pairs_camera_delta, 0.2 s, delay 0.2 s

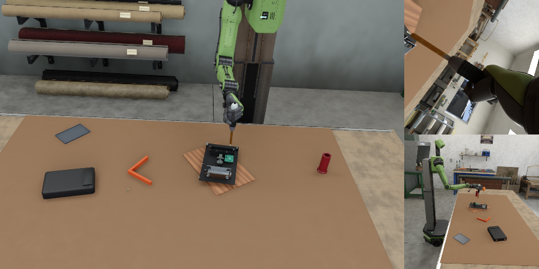R 95 -61 1573, -59 53 -61, 81 40 -43, 0, tips 35 64 103, 20 38 68, 5 37 67, -9 34 61. Base. Camera 1953, 4 -80 -60

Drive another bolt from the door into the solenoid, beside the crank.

position x=-27 y=+32 z=+33 rotation rx=+0.5 ry=+0.6 rz=+0.0 thumb thumb_x=-1 thumb_y=+1 thumb_z=+0 index index_x=+0 index_y=+7 index_z=-10 middle middle_x=+0 middle_y=+9 middle_z=-9 ring ring_x=-1 ring_y=+9 ring_z=-8 | base forward=+0 left=+0 turn_left=+0.0
